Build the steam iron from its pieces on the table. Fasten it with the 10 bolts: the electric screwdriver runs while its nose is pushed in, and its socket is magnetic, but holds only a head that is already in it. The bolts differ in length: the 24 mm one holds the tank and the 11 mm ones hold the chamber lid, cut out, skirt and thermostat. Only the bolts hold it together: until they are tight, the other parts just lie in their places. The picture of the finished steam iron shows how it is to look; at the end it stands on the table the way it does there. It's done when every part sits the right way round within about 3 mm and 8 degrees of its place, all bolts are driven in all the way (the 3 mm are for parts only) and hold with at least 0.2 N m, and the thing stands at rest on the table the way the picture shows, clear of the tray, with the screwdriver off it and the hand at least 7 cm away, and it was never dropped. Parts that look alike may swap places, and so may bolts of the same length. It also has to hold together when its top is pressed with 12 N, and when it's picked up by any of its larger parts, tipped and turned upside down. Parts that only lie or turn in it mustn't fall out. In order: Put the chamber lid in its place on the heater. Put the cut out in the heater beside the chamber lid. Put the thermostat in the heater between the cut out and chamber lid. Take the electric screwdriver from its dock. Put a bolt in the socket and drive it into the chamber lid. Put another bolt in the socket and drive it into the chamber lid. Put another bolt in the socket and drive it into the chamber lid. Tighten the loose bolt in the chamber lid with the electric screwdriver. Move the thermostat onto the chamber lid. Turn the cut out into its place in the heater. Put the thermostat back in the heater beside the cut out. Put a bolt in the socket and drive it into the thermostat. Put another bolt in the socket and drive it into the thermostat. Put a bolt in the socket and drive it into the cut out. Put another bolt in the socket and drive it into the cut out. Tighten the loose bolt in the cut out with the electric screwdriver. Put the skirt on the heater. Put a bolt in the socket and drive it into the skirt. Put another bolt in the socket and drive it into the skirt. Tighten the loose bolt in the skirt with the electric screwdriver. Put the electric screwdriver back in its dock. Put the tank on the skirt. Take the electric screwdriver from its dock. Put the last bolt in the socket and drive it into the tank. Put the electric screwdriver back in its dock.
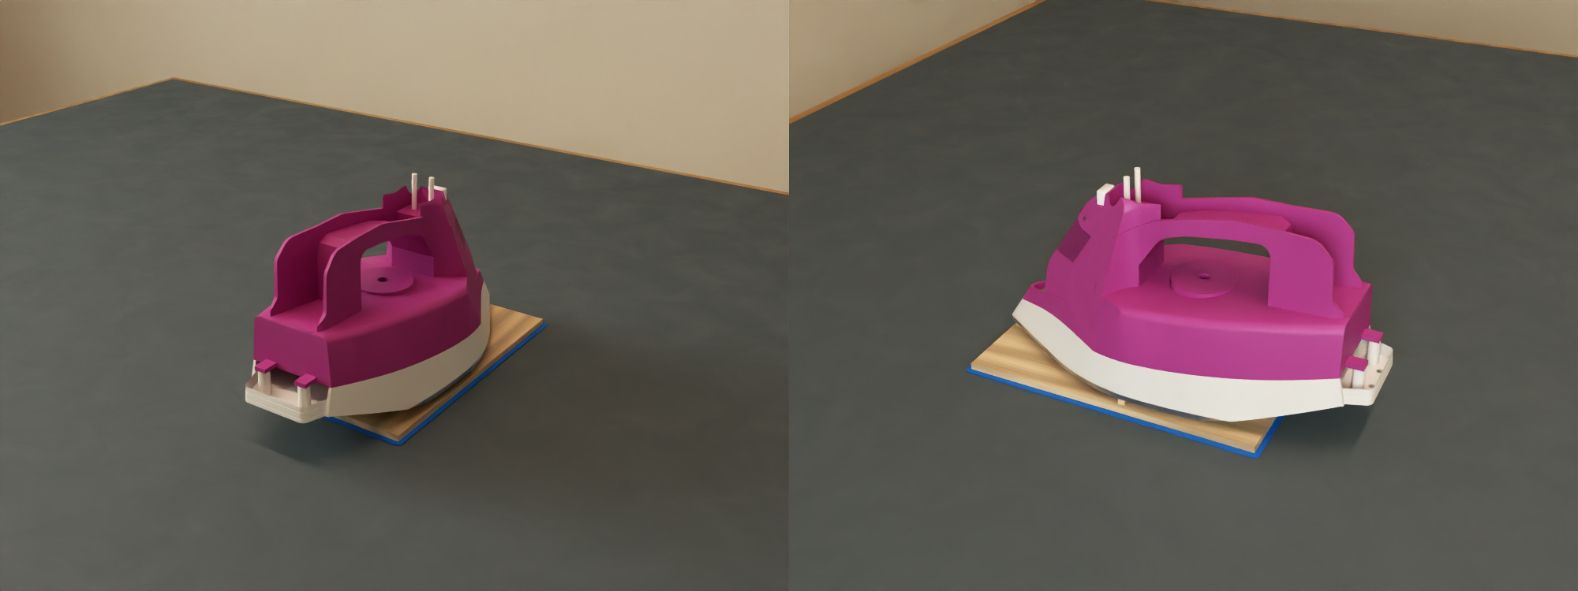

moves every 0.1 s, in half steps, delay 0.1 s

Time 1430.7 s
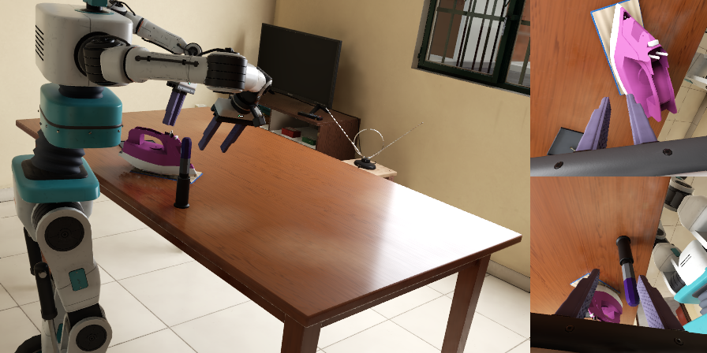C519 R477629684460585535420486442063e486558587 L431647792475595479464471411020e378558802

R444488523508454483500 L450542572507478507493
R456490518507464489500 L449544576512480503500
R473494514505478492500 L451544580514484499496
R485498507502488496500 L451544582514486497500
L453544582514486495500
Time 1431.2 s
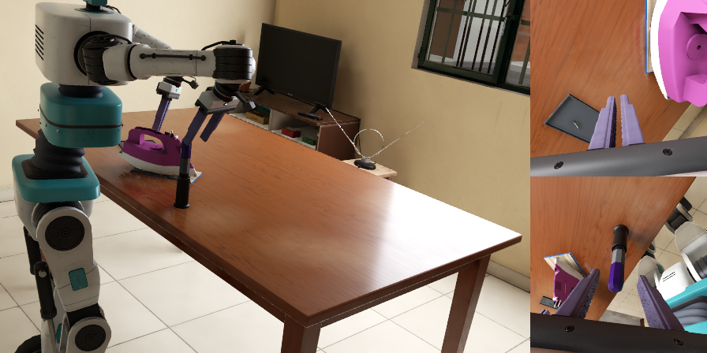C519 R466627689462588527442499418063e489555596 L417658812476595482483478404009e370562804

L453542582517488491500
L453542582519490490500
L457538575519494490500
L464532563515494489500
L474524546513496491500
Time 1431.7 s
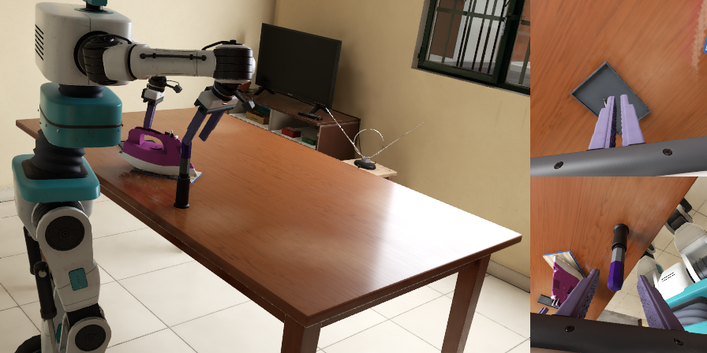C519 R465627689461588526443500418063e490555597 L405670834485599495491493401009e360566804

L479516532508498495500
L488510519504498496500
hold
L500500502502500500500
hold
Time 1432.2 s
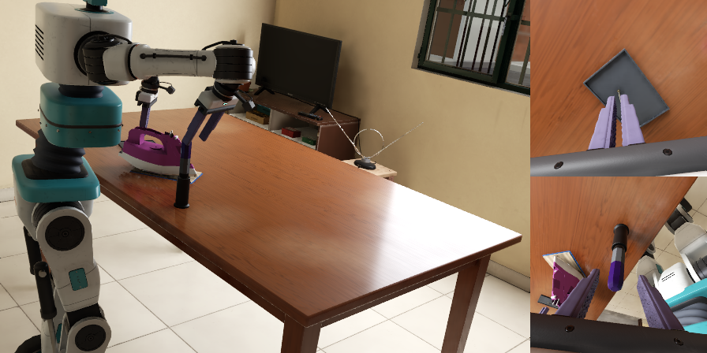C519 R465627689461588526443500418063e490555597 L401673840489599500493499400009e356568803

hold
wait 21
R498504502
R493516507
R489530513500502500500
R487540515
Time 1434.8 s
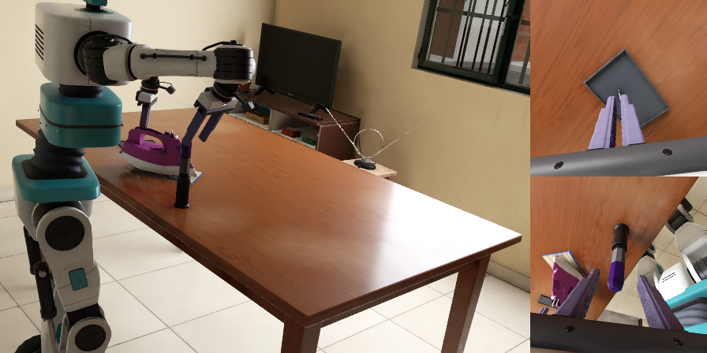C519 R465629690461588526443500418063e490556598 L402673840489599500493499400009e356567803

R485544515
R485538513
R487530511
R487526509
R487526507
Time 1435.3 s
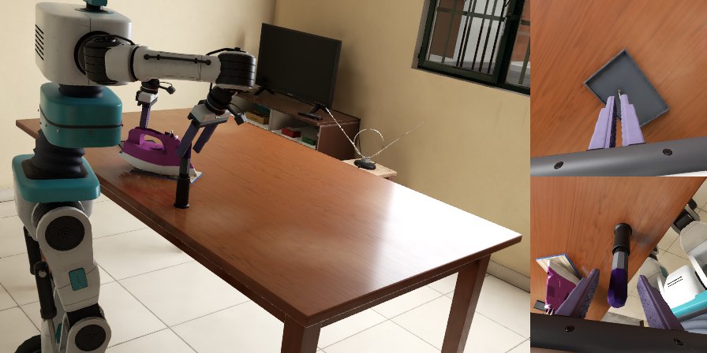C519 R461639694461588527442499418063e491560603 L402673840489599500493499400009e356567803

R487528507
R489528509
R489526509
R491522507500500500484
R496514504
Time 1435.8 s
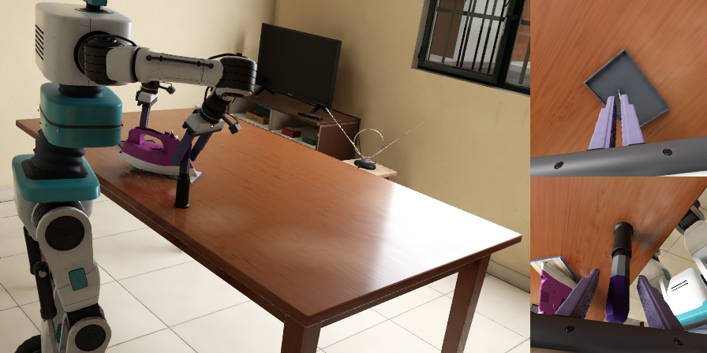C519 R458646696461588527442499418063e492563607 L402673840489599500493499400009e356567803

hold
hold
R500500500500500500473
hold
hold
